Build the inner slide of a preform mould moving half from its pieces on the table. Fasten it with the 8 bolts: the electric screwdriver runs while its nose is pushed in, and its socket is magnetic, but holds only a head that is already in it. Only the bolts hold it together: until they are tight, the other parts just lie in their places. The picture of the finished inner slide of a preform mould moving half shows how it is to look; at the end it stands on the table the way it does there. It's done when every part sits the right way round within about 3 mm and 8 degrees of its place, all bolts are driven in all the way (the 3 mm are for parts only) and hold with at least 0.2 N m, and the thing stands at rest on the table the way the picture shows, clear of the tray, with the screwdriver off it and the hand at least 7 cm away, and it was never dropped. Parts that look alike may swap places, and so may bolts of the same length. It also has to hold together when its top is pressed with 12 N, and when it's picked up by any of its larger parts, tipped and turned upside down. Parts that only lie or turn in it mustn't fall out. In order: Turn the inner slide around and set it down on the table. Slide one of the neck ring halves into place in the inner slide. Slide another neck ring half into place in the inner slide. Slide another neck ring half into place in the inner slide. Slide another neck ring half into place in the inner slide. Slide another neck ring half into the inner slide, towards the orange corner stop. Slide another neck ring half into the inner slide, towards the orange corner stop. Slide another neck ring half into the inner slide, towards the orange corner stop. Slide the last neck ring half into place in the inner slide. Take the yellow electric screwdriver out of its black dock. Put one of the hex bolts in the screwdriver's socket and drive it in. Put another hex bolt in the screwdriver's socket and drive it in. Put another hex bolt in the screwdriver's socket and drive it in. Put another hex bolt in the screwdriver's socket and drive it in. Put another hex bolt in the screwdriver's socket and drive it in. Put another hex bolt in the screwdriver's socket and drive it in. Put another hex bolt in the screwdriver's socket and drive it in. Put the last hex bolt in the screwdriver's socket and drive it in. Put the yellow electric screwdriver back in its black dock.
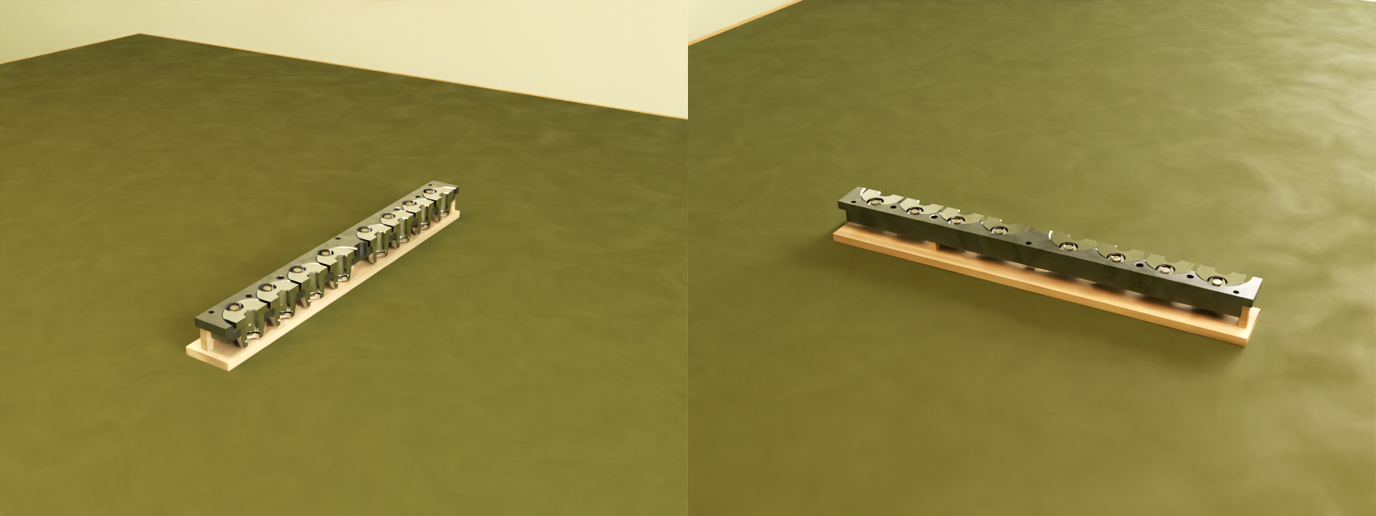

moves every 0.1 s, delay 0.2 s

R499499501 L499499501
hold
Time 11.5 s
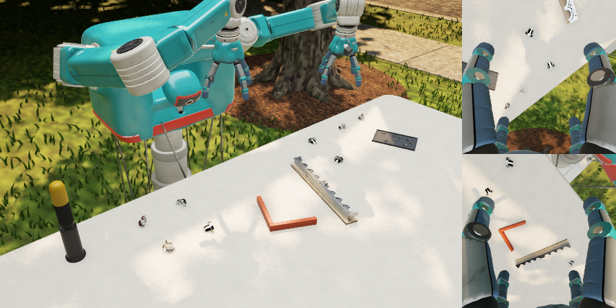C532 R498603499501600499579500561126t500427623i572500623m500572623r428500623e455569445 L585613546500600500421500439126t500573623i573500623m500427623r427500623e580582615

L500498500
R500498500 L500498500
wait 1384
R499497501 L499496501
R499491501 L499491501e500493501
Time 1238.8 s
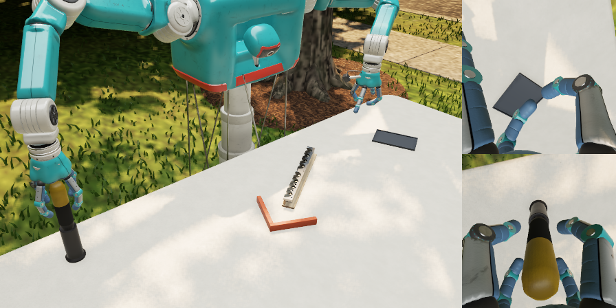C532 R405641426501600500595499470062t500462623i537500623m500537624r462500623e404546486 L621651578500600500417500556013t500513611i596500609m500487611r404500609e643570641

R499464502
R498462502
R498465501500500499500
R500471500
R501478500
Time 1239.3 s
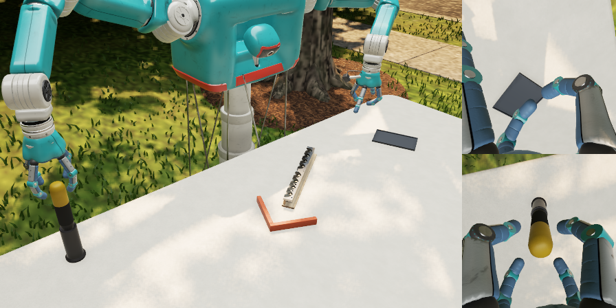C532 R405625427501600499595499470062t500462623i537500623m500538624r462500623e403538492 L621651578500600500417500556013t500513611i596500609m500487611r404500609e643570641

R500484500
R500490500
R500494500
hold
hold
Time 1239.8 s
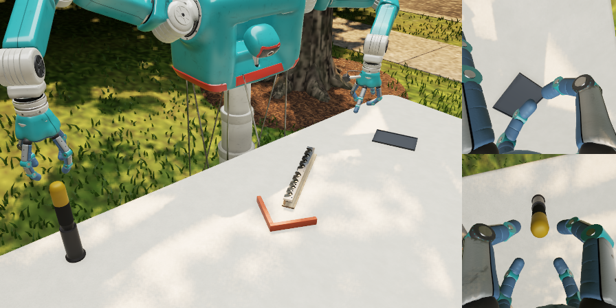C532 R405616427502600500595498470062t500462623i537500623m500538624r462500623e403535494 L621651578500600500417500556013t500513611i596500609m500487611r404500609e643570641

hold
hold
hold
hold
hold
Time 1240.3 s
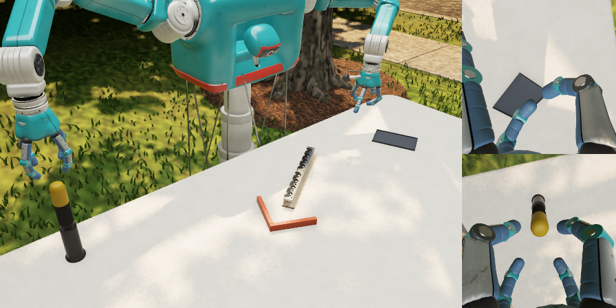C532 R405616426502600500595498470062t500462623i537500623m500538624r462500623e403535494 L621651578500600500417500556013t500513611i596500609m500487611r404500609e643570641

hold
hold
hold
hold
hold
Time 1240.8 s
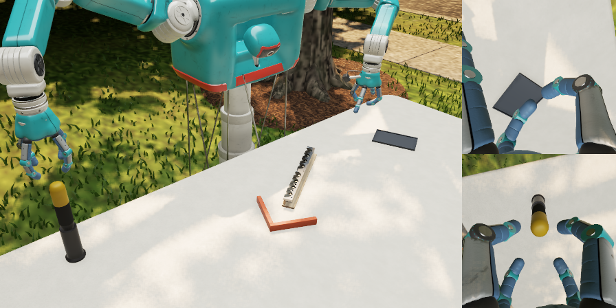C532 R405616427502600500595498470062t500462623i537500623m500538624r462500623e403535494 L621651578500600500417500556013t500513611i596500609m500487611r404500609e643570641

done
